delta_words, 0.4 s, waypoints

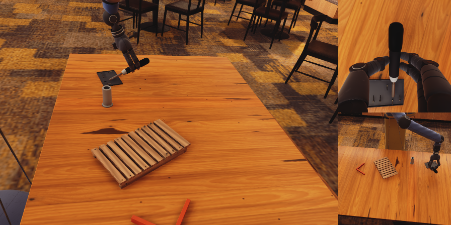R -121 636 1262, 38 92 8, 41 -9 -91, 23, tips 0 -23 176, 15 22 178, -15 23 177. Base. Camera 708, 6 58 81, 100 -10 0

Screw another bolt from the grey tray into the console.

R right 8 up 4 away 6 tipnear 3 cw 1 tipright 2 close 15t500522491i500482493m500483494 B500500500
